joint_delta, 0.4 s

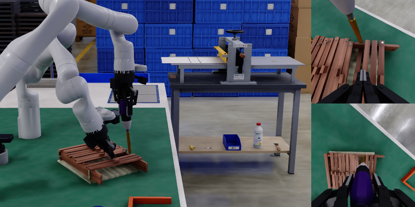R joints 14 40 -39 73 27 76 -16, 507 -35 222, 1 -3 -100, 60 -80 3, 45. L joints 56 60 -15 62 -137 -79 58, 453 -107 76, 35 40 -85, 66 -74 -8, 0. Camera 585 -1731 669, 2 97 -24, 100 -2 0

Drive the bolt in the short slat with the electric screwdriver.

R500499500501499499499460 L499506500502500505499501
